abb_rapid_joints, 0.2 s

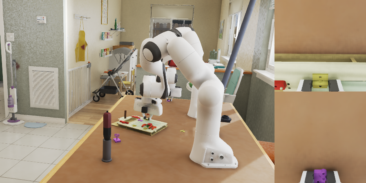R joints -35 26 -17 145 38 12 -168, 284 -731 14, 0 0 -100, -99 16 -1, 17. L joints 10 42 40 121 -49 35 -28, 400 -82 38, 1 0 -100, -92 39 0, 24. Camera 208 1623 590, 15 -96 -22, -99 -16 4
T_ROB_R: MoveAbsJ [-34.9,26.3,-16.6,144.8,37.8,12.0,-167.8], vmax, fine, tool0;
T_ROB_R: g_MoveTo 16.8;
T_ROB_L: MoveAbsJ [9.9,41.7,40.1,120.7,-48.7,35.3,-27.9], vmax, fine, tool0;
T_ROB_L: g_MoveTo 24.1;

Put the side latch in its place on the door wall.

T_ROB_R: g_MoveTo 0.0;
T_ROB_L: g_MoveTo 34.9;
